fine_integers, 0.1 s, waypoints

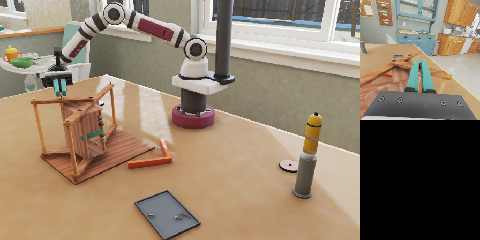R 477 -101 971, 42 90 -9, 91 -42 2, 6. Camera 865 758 1261, -66 -64 -40, -69 72 0
47679,-10135,97120,-15961,-10414,-14761,613

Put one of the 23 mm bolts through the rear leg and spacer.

47678,-10135,96898,-16012,-10374,-14718,2
